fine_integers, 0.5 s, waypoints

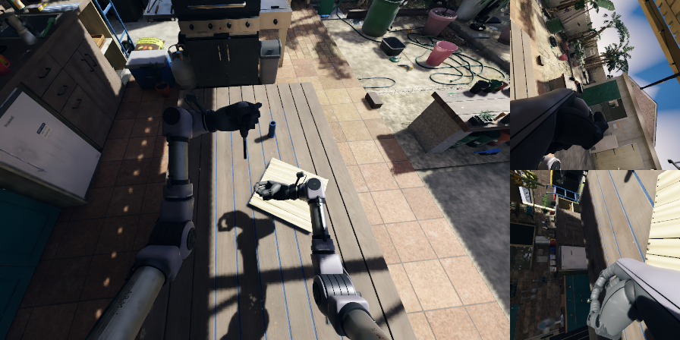R 507 0 957, -37 91 20, 66 41 -63, 0, tips 16 41 108, 21 53 109, 5 44 67, -12 42 59, -28 39 53. L 600 -16 1265, -54 -79 30, -77 61 20, 0, tips 35 -62 103, 21 -36 70, 5 -35 69, -11 -32 64, -26 -32 57. Base. Head 0 60. Camera 227 0 1617, 50 0 -87, 0 -100 0
50736,-11,95742,-11127,-8197,-4060,0,1619,4089,10785,2137,5256,10884,500,4371,6662,-1160,4162,5865,-2751,3923,5300,59953,-1609,126526,7196,-10704,6504,0,3536,-6199,10326,2097,-3632,6968,500,-3541,6897,-1059,-3160,6356,-2597,-3233,5741,0,0,0,-15,10478

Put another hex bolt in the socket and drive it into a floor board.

54759,2445,98636,-12035,-7843,-5214,0,1698,4209,10696,2146,4924,10598,500,4420,6629,-1174,4161,5837,-2774,3916,5257,58819,-3045,119832,7945,-10584,7035,0,3471,-6364,10286,1993,-4408,5618,700,-4341,5796,-958,-4450,5536,-2592,-4109,4866,1,-1,0,-20,10478
